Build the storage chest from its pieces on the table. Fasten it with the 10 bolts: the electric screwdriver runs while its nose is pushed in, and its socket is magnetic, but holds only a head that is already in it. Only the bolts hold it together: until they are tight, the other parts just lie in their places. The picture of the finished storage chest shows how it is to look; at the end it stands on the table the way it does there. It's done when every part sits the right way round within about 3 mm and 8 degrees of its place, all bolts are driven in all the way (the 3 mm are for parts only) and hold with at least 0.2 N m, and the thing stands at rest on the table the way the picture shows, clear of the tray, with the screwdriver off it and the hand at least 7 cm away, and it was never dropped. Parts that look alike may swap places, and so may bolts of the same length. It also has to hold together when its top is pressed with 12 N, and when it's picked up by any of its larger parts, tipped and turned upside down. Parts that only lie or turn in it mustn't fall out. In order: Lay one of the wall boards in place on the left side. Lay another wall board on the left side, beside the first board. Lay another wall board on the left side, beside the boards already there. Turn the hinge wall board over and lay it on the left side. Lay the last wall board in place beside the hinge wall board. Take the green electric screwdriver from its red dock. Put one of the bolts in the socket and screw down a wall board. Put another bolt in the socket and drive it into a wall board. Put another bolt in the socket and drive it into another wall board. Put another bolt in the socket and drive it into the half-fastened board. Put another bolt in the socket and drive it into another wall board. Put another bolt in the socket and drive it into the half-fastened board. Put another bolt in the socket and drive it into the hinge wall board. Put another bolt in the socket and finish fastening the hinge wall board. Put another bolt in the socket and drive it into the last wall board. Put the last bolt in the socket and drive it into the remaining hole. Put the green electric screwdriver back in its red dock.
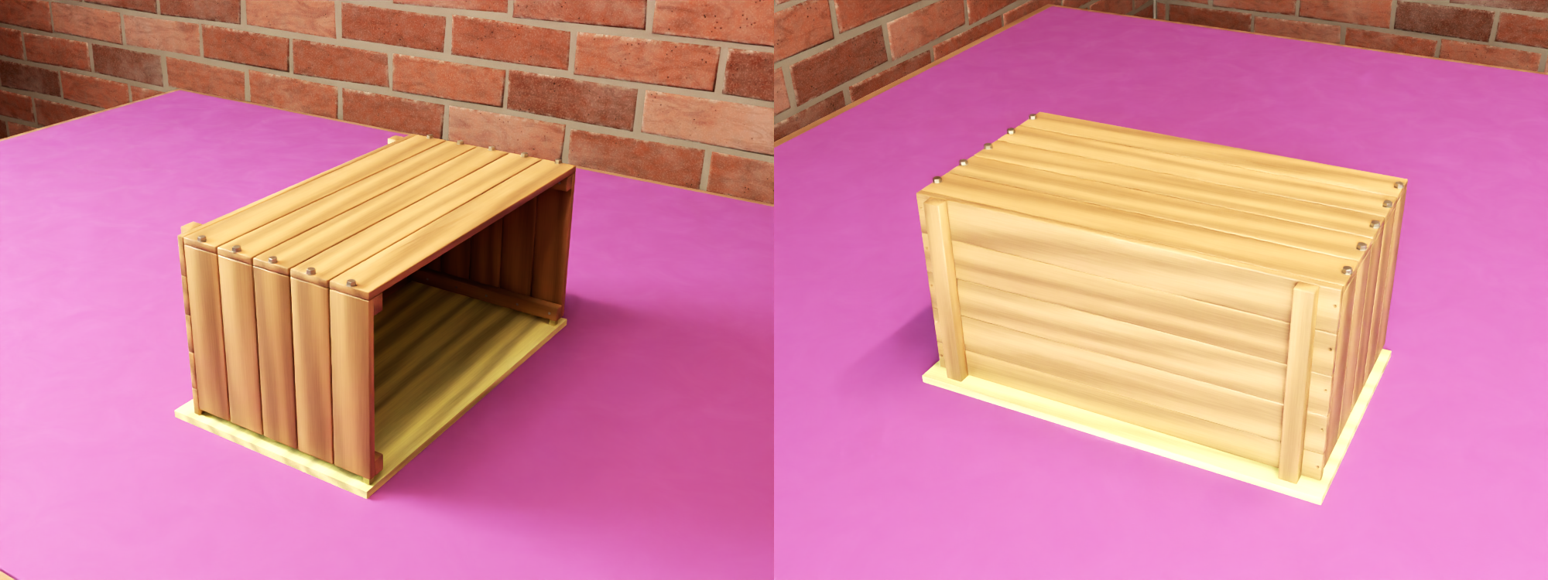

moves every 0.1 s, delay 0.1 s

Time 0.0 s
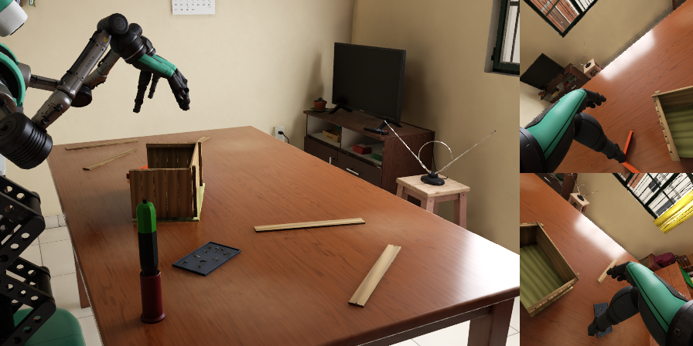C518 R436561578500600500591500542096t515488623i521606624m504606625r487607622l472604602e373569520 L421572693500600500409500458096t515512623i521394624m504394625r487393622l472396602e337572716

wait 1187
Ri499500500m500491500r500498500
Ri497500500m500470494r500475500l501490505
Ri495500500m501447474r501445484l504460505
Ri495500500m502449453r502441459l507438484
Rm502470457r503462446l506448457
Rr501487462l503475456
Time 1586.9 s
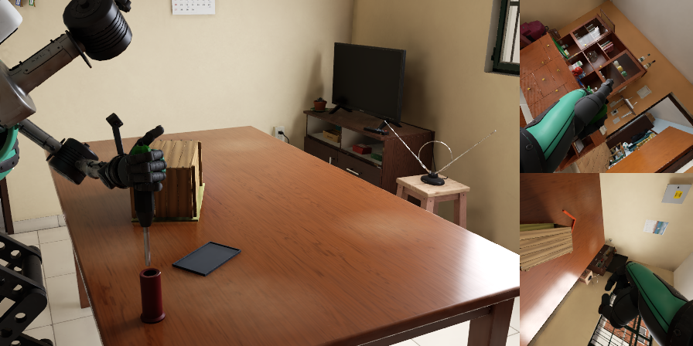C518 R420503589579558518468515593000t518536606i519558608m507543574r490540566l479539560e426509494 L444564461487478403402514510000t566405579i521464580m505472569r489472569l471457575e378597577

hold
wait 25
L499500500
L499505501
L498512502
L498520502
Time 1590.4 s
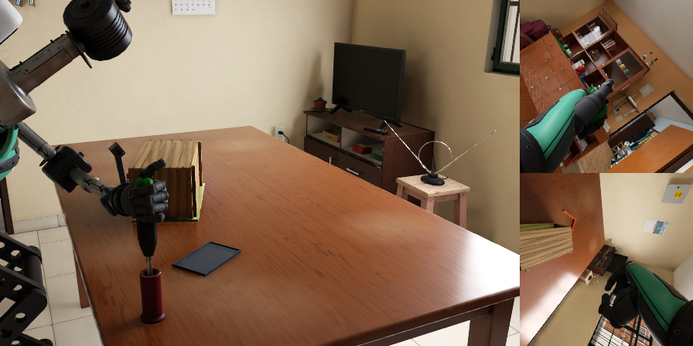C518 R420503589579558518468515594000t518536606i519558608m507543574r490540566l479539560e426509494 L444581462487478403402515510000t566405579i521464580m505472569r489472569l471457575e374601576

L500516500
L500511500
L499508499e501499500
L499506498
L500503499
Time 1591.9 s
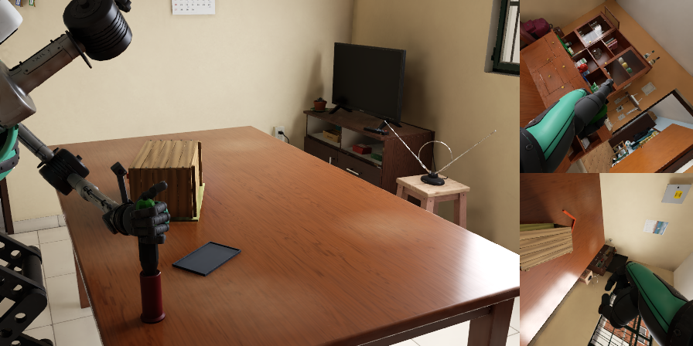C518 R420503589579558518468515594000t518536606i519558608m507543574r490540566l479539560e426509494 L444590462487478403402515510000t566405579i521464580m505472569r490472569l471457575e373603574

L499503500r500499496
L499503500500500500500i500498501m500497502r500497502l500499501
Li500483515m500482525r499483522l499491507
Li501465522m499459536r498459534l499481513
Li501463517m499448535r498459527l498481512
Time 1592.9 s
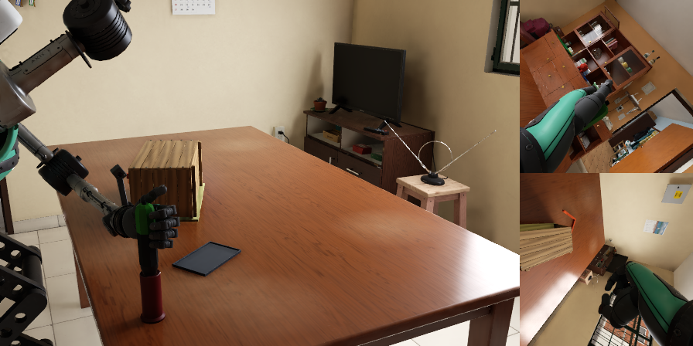C518 R420503589579558518468515593000t518536606i519558608m507543574r490540566l479539560e426509494 L443591462486478403402515510000t564405580i523420605m504418611r487424606l468432591e372603574

Lr500499500
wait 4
L501501503
L503501507
L506502513
L510503518
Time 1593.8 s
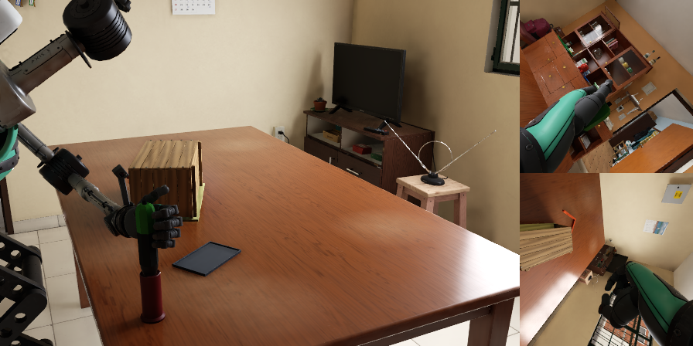C518 R420503589579558518468515594000t518536606i519558608m507543574r490540566l479539560e426509494 L444591463487478403402515510000t564405580i523419605m504416611r486422606l469432591e372603575

L513505524
L516505528
L516505530
L515505530
L511504527
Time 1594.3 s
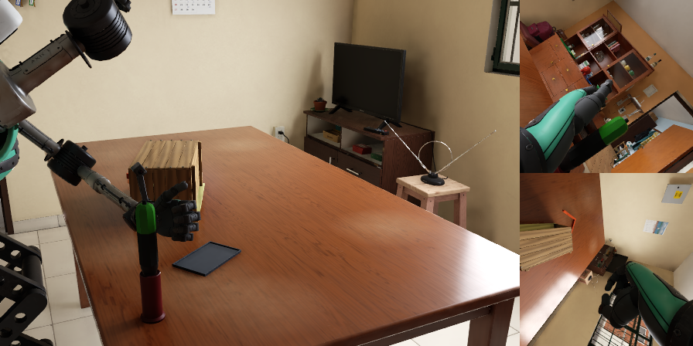C518 R420503589579558518468515593000t518536606i519558608m507543574r490540566l479539560e426509494 L452594477487478403402515510000t564405580i523419605m504416611r486422606l469432591e375599582

L508503520
L505502512
hold
L500500501
hold
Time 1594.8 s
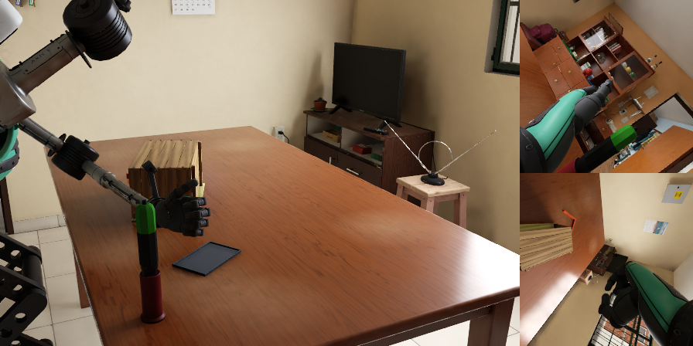C518 R420503589579558518468515594000t518536606i519558608m507543574r490540566l479539560e426509494 L455595484487478403402515510000t564405580i523419605m504416611r486422606l469432591e376597587

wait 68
Rt500494501i499505500
Rt499490501i498511500
Rt499484500i498515500
Rt498484502i498517501
Rt497485508i498517510
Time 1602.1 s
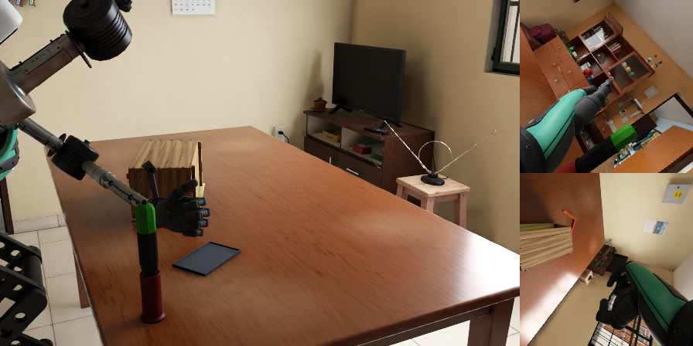C518 R420503589579558518468515593018t517524607i517570608m507543574r490540566l479539560e426509494 L455595484487478403402515510000t564405580i523419605m504416611r486422606l469432591e376597587

Rt498486514i499518517
Rt500481515i499514514
Rt500480509i500516506
Rt501482502i500512500
Rt500489499i501510498
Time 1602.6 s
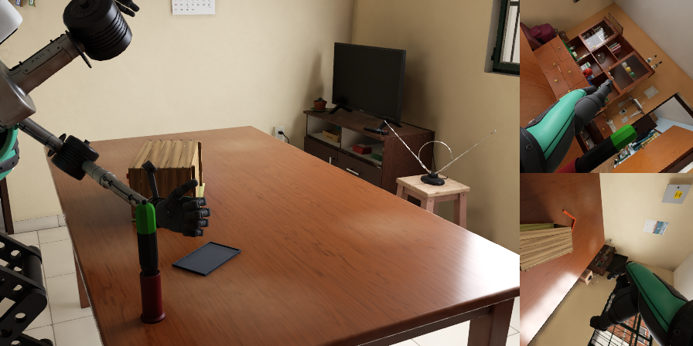C518 R420503589579558518468515594060t515496624i515599625m507543574r490540566l479539560e426509494 L455595484487478403402515510000t564405580i523419605m504416611r486422606l469432591e376597587

hold
hold
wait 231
L499494500
L497487500
L495476500
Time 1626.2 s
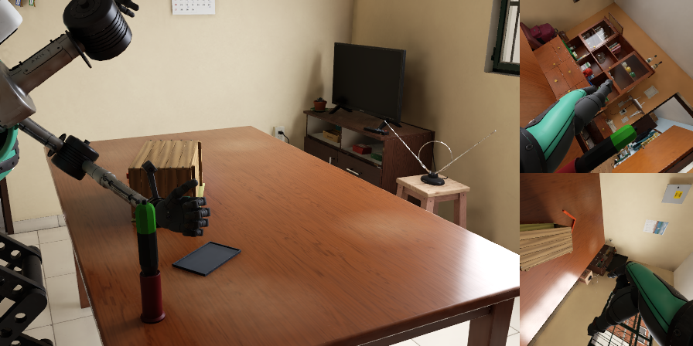C518 R420503589579558518468515593069t515488623i516601625m507543574r490540566l479539560e426509494 L454595484487478403402515510000t564405580i523419605m504416611r486422606l469432591e376597587

L493466501
L489459501
L485457500
L480460499
L475465499
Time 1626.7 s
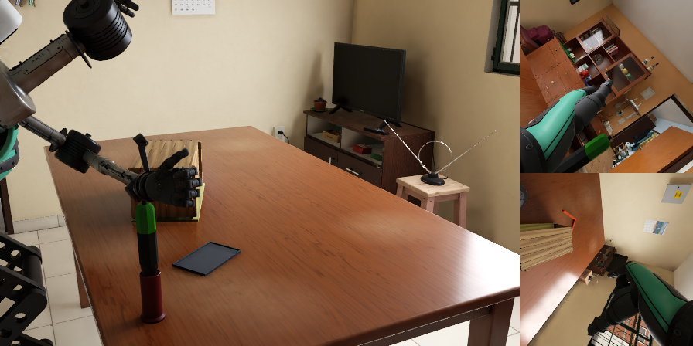C518 R420503589579558518468515593069t515488623i516601625m507543574r490540566l479539560e426509494 L450578485487478403402514510000t564405580i523419605m504416611r486422606l469432591e376594594

L469477500
L465489501
L470497502
L479500502
L489501501
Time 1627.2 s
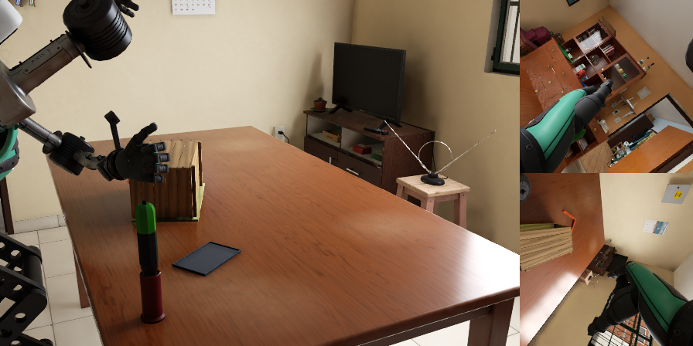C518 R420503589579558518468515593069t515488623i516601625m507543574r490540566l479539560e426509494 L435567485487478403402514510000t564405580i523419605m505416611r487422606l469432591e368598600

hold
hold
hold
hold
hold
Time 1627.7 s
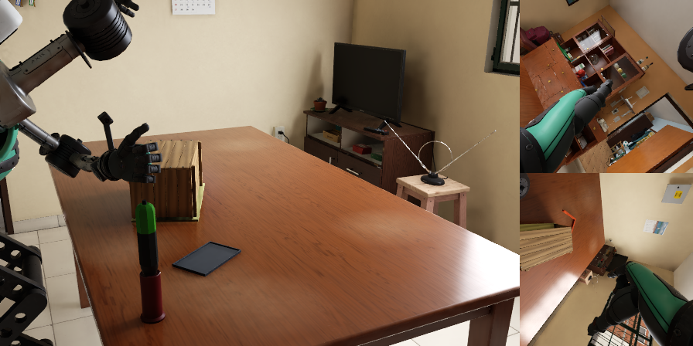C518 R420503589579558518468515594069t515488623i516601625m507543574r490540566l479539560e426509494 L432568485487478403402515510000t564405580i523419605m505416611r487422606l469432591e366600600

hold
hold
hold
hold
L499499500
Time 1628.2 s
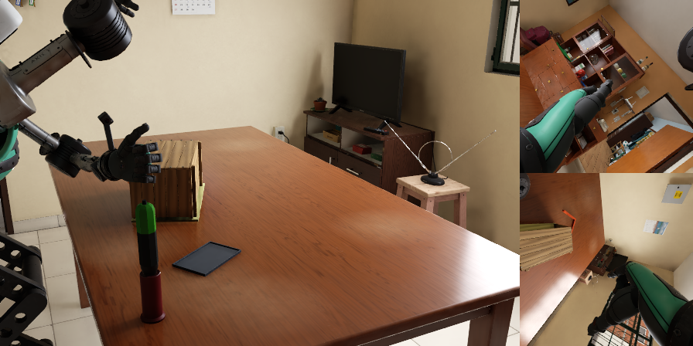C518 R420503589579558518468515593069t515488623i516601625m507543574r490540566l479539560e426509494 L432568485487478403402515510000t564405580i523419605m505416611r487422606l469432591e366600600

hold
hold
hold
hold
hold
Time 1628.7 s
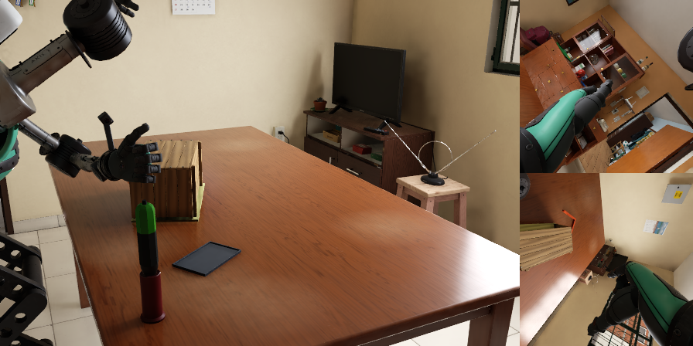C518 R420503589579558518468515593069t515488623i516601625m507543574r490540566l479539560e426509494 L432568485487478403402515510000t564405580i523419605m505416611r487422606l469432591e366600600

done
